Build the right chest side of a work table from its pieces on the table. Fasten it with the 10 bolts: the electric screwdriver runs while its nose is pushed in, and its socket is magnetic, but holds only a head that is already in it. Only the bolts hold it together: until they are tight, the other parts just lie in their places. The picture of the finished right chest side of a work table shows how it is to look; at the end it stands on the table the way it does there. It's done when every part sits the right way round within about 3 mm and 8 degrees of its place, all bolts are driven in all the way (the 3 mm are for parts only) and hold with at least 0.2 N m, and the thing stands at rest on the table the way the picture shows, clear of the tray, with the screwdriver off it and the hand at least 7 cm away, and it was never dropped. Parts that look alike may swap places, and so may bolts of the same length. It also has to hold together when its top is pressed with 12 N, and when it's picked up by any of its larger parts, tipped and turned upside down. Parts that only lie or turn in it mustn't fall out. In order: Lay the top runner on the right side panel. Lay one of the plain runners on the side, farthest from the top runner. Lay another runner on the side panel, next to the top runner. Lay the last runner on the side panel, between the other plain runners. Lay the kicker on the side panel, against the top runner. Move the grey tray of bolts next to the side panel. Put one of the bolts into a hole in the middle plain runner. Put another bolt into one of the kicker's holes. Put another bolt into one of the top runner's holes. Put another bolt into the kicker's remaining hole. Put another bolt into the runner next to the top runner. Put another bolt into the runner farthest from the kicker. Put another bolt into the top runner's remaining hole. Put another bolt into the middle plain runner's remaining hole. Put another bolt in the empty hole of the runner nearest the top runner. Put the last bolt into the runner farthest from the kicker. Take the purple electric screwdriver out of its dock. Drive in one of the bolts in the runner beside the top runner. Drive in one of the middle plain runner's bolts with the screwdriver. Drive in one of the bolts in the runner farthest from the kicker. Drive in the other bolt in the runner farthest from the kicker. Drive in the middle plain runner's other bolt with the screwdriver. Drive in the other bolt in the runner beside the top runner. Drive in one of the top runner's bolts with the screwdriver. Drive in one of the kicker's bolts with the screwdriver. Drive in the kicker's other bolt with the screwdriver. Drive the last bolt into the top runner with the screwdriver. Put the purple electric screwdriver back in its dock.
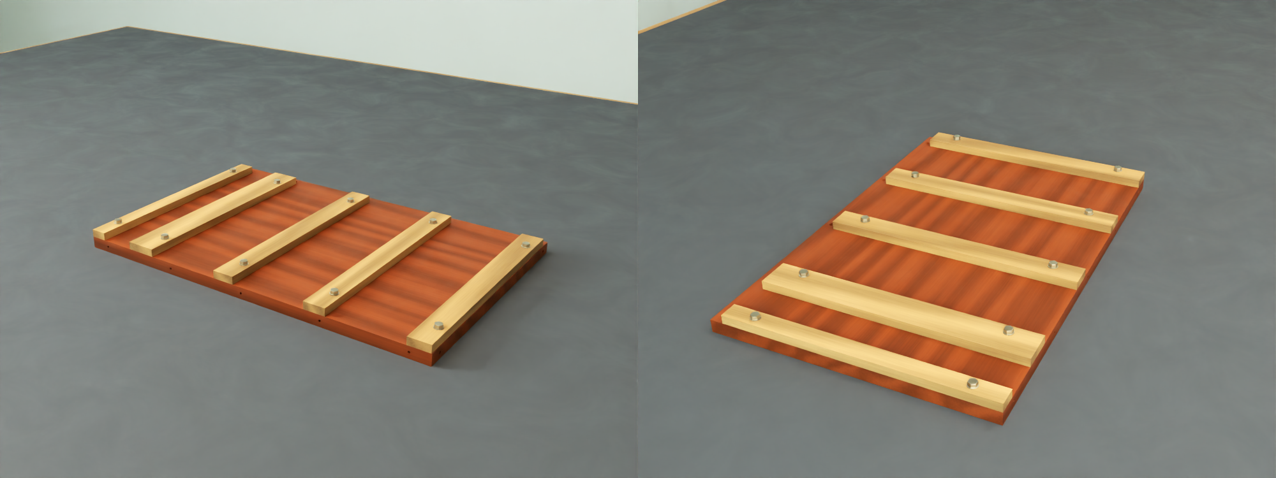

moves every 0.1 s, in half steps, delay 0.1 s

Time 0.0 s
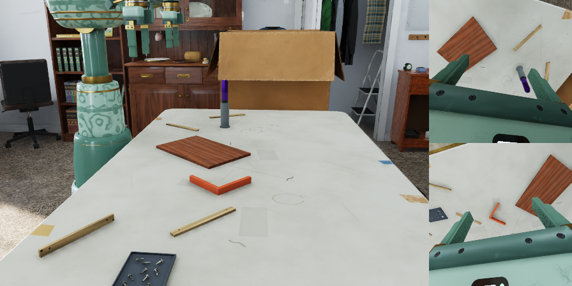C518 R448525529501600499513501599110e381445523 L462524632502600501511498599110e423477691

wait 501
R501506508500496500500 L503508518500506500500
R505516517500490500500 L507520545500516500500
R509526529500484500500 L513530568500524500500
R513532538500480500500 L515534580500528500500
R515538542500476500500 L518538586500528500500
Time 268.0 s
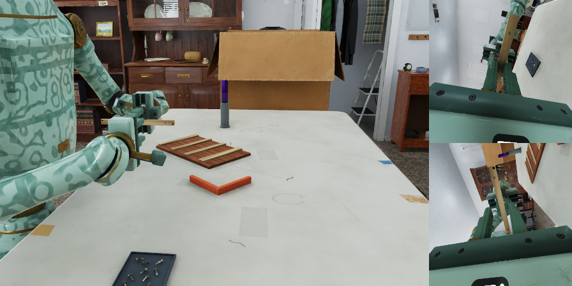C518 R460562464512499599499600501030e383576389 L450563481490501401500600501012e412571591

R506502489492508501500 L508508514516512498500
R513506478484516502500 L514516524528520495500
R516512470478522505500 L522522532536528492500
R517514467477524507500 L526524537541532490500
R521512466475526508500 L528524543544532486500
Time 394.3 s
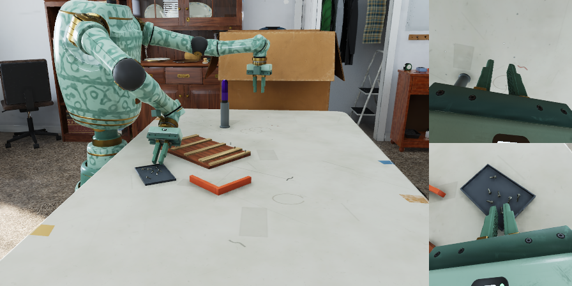C518 R455612539483562423403501523012e440538527 L557581696501600498592498462026e485529713

R500508500
R498506501
hold
R500500500500500500488
R500500500
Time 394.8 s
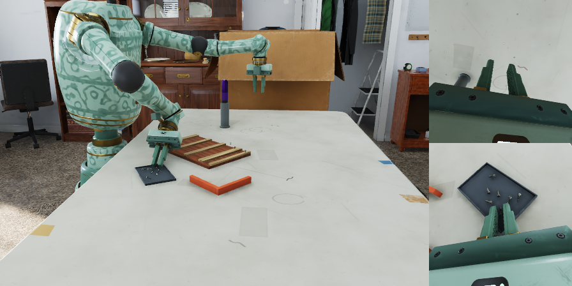C518 R454614538483561423403501523012e439540527 L557581696501600498592498462026e485529713

hold
hold
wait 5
Re542456518
hold
hold
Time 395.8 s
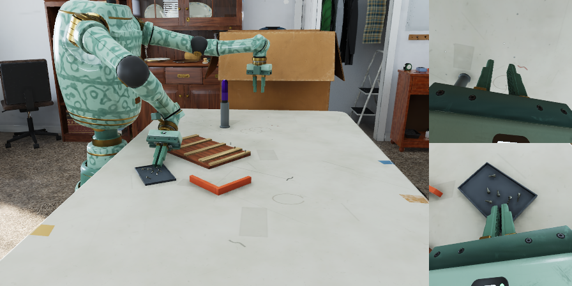C518 R455614538483561423403502522006e443536528 L557581696501600498592498462026e485529713

hold
R497500499502500499500
hold
hold
R500500500
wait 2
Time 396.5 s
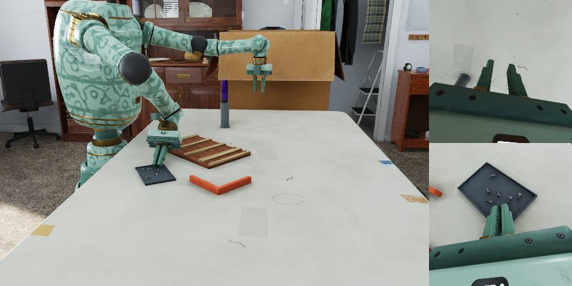C518 R454614538483562423403501523006e444534529 L557581696501600498592498462026e485529713

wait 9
R504484498502500499500
R510460498507500497500
R522450500520500496500
R538454502535498495500
R551470503544496491500
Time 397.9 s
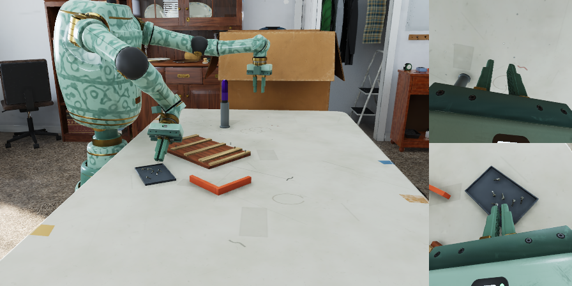C518 R457607538484568428403501523006e442529524 L557581696501600498592498462026e485529713

R560486504550496490500
R563494507554496489500
R564496509554496489500
R564496509554496489500
R564496509556496490500
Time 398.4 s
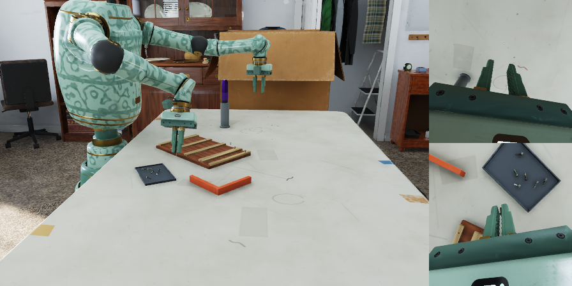C518 R473603539493594465402500520006e428524514 L557581696501600498592498462026e485529713

R564496509556496490500
R566494508556496490500
R565494506556498490500
R563492507556498490500
R559500506551498492500
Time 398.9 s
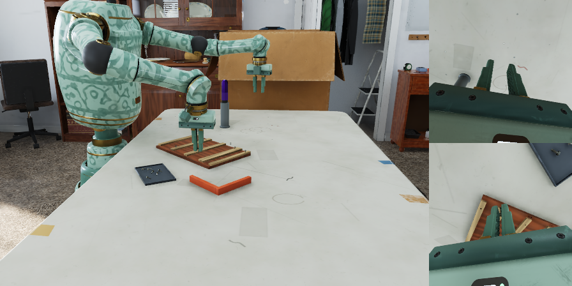C518 R491602541502599516401499517006e424525512 L557581696501600498592498462026e485529713

R551512508545498493500
R535524505532498494500
R516536502516500498500
R505532502
hold
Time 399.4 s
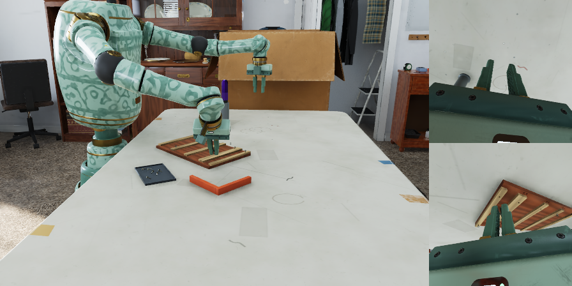C518 R502607541507587548401500514006e430533518 L557581696501600498592498462026e485529713

R498502501
hold
hold
hold
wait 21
R500502500
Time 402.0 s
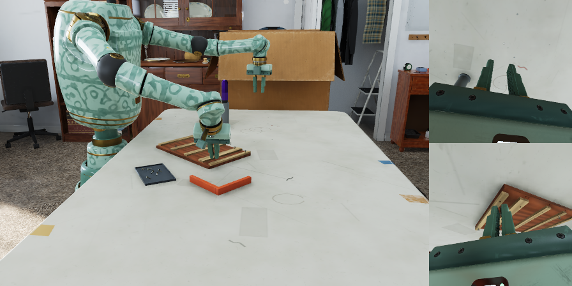C518 R502609542507587548401500515006e431534519 L557581696501600498592498462026e485529713

R498508501
R498514501
R497514499
R498508501
R498504501
